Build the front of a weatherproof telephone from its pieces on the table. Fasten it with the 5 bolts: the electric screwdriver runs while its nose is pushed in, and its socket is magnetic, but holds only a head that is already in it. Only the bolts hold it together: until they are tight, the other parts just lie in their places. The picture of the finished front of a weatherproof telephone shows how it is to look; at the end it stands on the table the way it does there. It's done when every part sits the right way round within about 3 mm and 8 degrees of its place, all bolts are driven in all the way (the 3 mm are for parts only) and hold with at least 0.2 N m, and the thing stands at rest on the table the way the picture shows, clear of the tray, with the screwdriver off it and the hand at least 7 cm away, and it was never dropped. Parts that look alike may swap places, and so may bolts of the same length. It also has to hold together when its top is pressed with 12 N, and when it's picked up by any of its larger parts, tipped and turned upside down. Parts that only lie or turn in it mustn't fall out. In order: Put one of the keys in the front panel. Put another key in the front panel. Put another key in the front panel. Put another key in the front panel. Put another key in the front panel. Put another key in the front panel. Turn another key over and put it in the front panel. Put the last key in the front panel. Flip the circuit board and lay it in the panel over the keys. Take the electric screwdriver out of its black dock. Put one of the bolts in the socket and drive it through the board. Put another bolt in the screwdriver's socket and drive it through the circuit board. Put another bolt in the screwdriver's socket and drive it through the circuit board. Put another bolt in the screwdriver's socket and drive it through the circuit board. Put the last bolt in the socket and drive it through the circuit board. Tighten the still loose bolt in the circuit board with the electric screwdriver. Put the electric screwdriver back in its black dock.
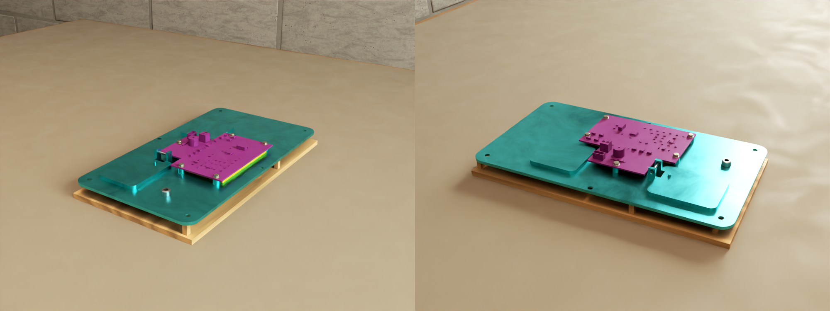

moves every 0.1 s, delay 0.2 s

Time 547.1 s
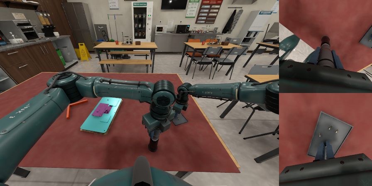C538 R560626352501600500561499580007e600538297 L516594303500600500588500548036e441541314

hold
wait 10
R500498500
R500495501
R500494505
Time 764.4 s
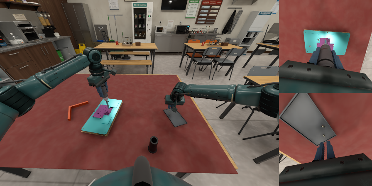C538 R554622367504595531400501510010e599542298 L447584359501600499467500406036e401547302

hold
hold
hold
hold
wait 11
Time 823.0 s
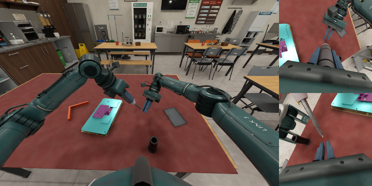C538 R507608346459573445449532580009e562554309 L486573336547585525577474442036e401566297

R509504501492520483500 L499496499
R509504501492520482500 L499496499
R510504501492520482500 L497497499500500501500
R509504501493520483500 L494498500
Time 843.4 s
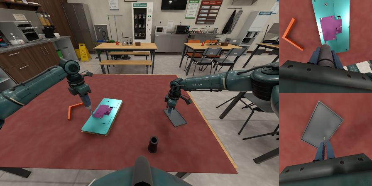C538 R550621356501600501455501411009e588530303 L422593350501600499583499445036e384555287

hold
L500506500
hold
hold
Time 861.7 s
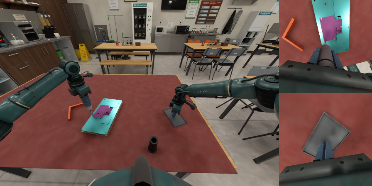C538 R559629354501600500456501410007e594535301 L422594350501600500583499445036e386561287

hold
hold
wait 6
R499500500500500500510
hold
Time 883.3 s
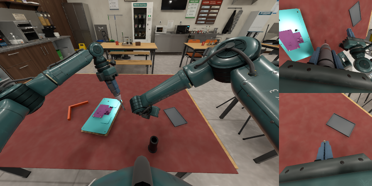C538 R520608344543576548587481454002e553518308 L468576353534592479577460449036e408547306

R480500495499478489500 L526493502497500494500
R482499496500481490500e493508501 L522496501497500495500
R484497497500485492500 L517499499498500496500
R487496498500489495500e496502500 L513499499499500497500
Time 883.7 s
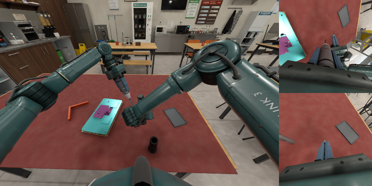C538 R511609341537569562592463487002e545520308 L480574354542587474573451452036e416547309

R491495500500494497500 L509500498
R495497501500498499500 L504501499
R498498501500499500500 L501501500
L500500500
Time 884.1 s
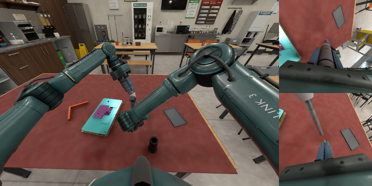C538 R504607341532566568589454503002e543521308 L487574353545585472570447453036e420549310

hold
hold
hold
hold
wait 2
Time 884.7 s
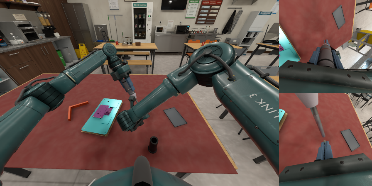C538 R504607341531566568589454504002e543521308 L487575353545585473570447453036e420549310

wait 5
L500499500499500499500
hold
L500499500500500500500
R500500500500500499500
hold
hold
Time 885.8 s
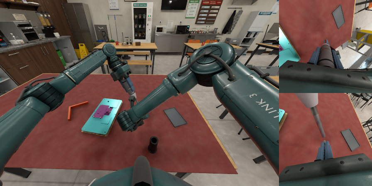C538 R504607341531566568589454504002e543521307 L487575353546584472570447453036e420549310

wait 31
R500499500
R499497501
R499495503
R499494504
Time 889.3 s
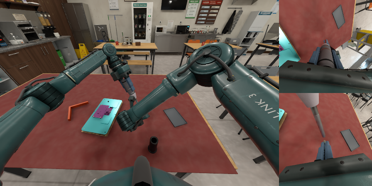C538 R504607341532566568589454504002e543521307 L487575353546585472570447453036e420549310

R498494504
R498493503
R498494502
R498497501501500501500
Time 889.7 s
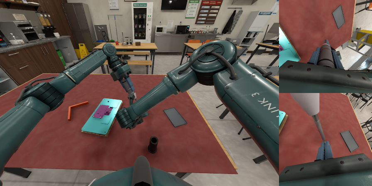C538 R503604342532566568588454504002e544519307 L487575353546585472570447453036e420549310

R499498501503499501500
R499498501504497500500
R499498501506497500500
R499498501508496500500e503509503 L500500499
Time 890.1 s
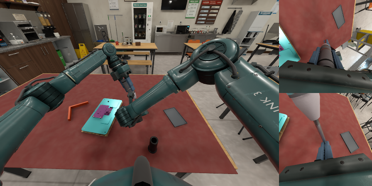C538 R503603343530565570589454504002e543519307 L487574353546584472570446453036e420549310

R499498501508496500500 L501501499497495502500
R500498502507497501500 L501501499494488504500
R499497501505498501500 L501501499489479507500
R499497500502499500500 L500501499484469510500
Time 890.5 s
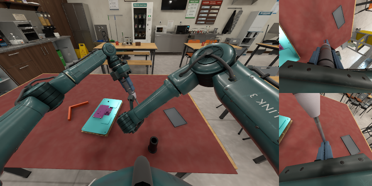C538 R503603343526557578589454504002e544521308 L487574353546584472574446459036e419548310

L501501500480464512500e498496500
R499498501 L501501500479462512500
L501500500480462513500
L501499499481462513500
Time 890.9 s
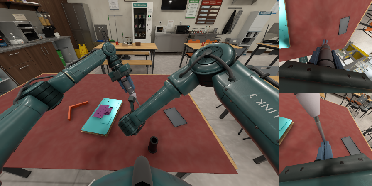C538 R503601343525556579589454504002e544520308 L487573353546584472588453503036e419546310

L500501499483468510500
L500501500488477507500
L500500500493487504500
hold
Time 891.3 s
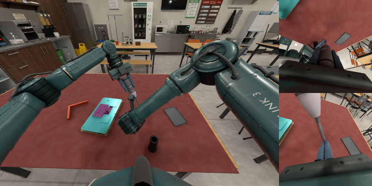C538 R503600344525555579589454504001e544520307 L487572353546584473577478560036e418544310

hold
L500500499500500500500
hold
hold
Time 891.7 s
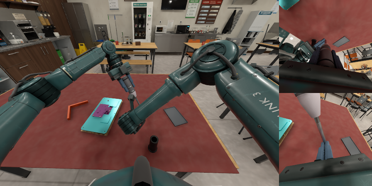C538 R503600344525555579589454504002e544520307 L487572353546584473570485570036e418544310

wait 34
R500500500
R502501499500500500500
R504505498497502500500
R506509496492504499500 L500500500
R506510495490505499500
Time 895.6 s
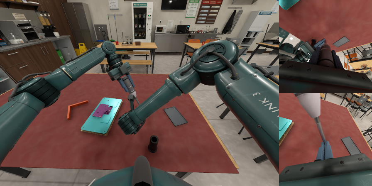C538 R503600343525556579589454504002e545520308 L487572353546584473570484570036e418544310

R504508496491505499500 L500498501500500500500
R502506498494503499500 L500498500
R501502499497501500500
hold
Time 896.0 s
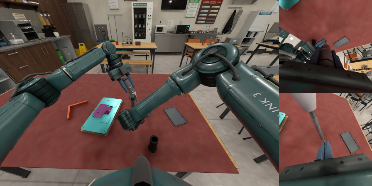C538 R505604342532565569588453503002e546522308 L487572353546585472570485570036e419544310

hold
hold
R500500500
hold
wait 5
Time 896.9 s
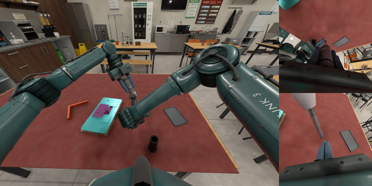C538 R505604342532566568588453504002e547522308 L487572353546585473570485570036e418544310

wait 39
R499499500
R498497501
R497495502
R496494502
R496494501
R496494501
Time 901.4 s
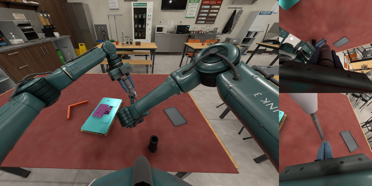C538 R504603342532566568588453504002e547521308 L487572353546585473570485570036e418544310

R497495501502499501500
R499497500504498501500
R500498500506497500500
R499499501508496500500
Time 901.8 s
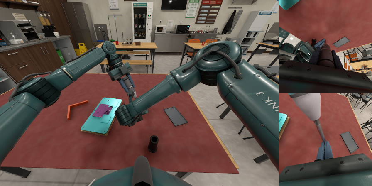C538 R503600343530564570589454504002e546520308 L487572353546584472570485570036e418544310

R499499501508496500500 L499499500503504499500
R499499501506497500500 L500499500507512497500
R500499500504498501500 L500500500512521493500
R500499500 L500500500516530490500
